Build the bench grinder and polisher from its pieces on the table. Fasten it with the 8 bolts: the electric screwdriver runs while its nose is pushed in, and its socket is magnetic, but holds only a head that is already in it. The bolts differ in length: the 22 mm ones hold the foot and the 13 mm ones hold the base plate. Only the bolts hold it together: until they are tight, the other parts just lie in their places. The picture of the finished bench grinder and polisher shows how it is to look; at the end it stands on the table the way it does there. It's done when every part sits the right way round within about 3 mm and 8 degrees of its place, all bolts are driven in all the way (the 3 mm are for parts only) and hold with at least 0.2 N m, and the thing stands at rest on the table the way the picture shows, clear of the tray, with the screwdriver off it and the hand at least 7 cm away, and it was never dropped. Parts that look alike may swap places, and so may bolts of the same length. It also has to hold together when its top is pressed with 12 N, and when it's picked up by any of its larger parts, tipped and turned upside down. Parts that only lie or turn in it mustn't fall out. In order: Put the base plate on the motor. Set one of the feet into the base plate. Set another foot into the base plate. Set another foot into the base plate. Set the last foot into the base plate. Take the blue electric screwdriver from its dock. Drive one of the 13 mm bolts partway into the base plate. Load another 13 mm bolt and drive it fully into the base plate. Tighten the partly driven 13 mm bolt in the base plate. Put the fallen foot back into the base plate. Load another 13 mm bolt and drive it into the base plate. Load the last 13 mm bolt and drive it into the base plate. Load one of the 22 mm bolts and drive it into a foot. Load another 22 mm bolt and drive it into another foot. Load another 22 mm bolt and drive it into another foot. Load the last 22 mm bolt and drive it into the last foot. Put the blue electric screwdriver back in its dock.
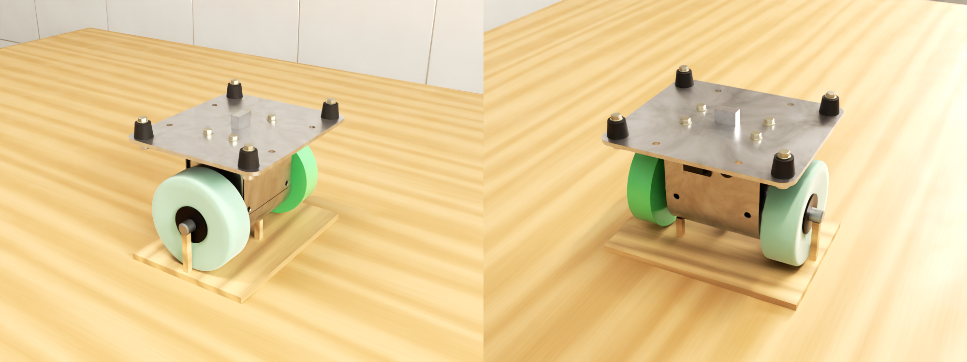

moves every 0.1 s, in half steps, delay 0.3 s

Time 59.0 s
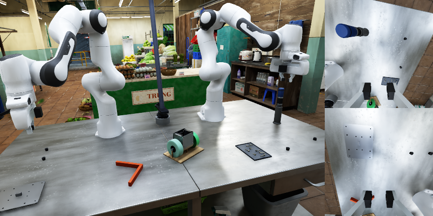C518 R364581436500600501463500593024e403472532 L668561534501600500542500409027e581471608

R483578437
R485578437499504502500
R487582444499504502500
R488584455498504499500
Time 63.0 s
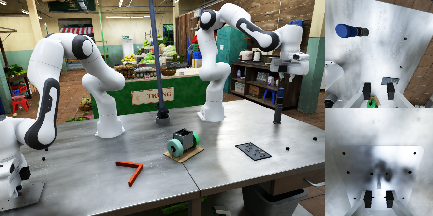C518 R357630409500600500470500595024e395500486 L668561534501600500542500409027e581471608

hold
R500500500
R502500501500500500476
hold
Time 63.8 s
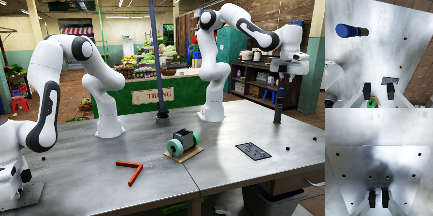C518 R357632410500600500470500595008e395502485 L668561534501600500542500409027e581471608

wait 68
R498496499 L499502498499500502500
R498486499 L496508493501502504500
R500470500 L494518484502506507500
R504446499 L488532469503512509500
R516432501 L482546455502516515500
R542424500500498500500 L477558443503520520500
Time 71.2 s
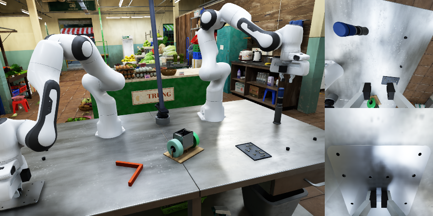C518 R357630410500600500470500595007e395501486 L667562533499600500541501409027e581471607

R571436500500494500500 L475566436503522524500
R590456500500494500500 L472570431503524526500
R602476501502494501500 L474568432501524525500
R606486502502492501500 L475566430499522525500
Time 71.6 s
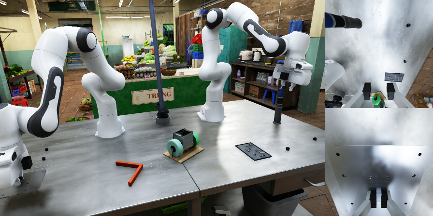C518 R363616410500600500469500595007e399493492 L664572523487599504528507404027e589470597

R606486502500492500500 L475568430499522525500
R605488504501492498500 L474568432498522527500
R607488505501492498500 L474566432496522526500
R607488507502494501500 L475566430495522525500
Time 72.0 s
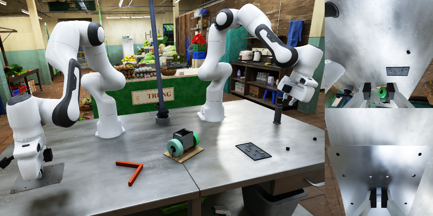C518 R385611410499600500464500593007e407487498 L658587508470595509509512401027e600474577

R604486508500494500500 L473568429494520527500
R605486510501492498500 L475568430494518527500
R605488512501492498500 L478568435494518527500
R604488514500492500500 L479574444493516523500
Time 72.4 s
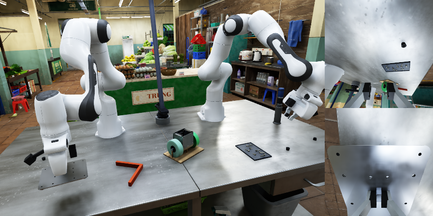C518 R407609411499600500460499592007e413485502 L652602493454588513490510401027e609483558

R602488516500492500500 L485578458495510517500
R601484517501494498500 L492572477497504510500
R601486524501494498500 L498560491497502503500
R603484526500492500500 L501540498498500501500
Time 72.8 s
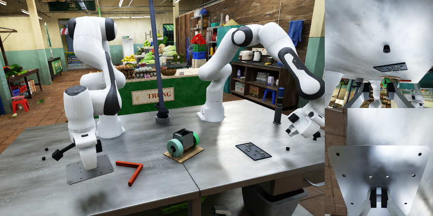C518 R430606414499600500455500589007e419483505 L647617480440578517475503403027e617498543

R602486530500492500500 L502522501
R599484533500492500500 L502508501
R597486539501492498500
R598486544501492498500
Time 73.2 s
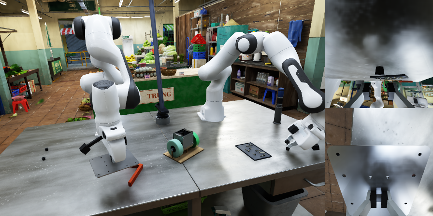C518 R452604419499600500450499587007e424482508 L647628478438576518474501404027e622507537

R594484549502494501500 L500500500
R593482553500492500500
R588482555500492500500
R582484562500492500500
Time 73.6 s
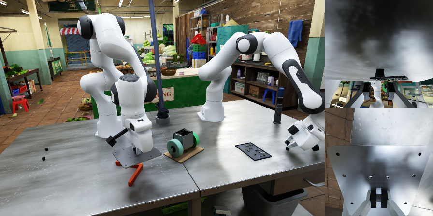C518 R473601428500600501446499584007e429481512 L647629478438577517474501403027e622508537

R578486567501492498500
R577486573501492498500
R571486577502494501500
R565486582502494501500
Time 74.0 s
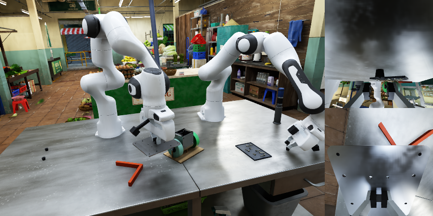C518 R491597441499600500442499581007e432480517 L646629478438577517474501403027e622508537

R560486587500492500500
R557484590500492500500
R554490591502492501500
R551500588502494499500
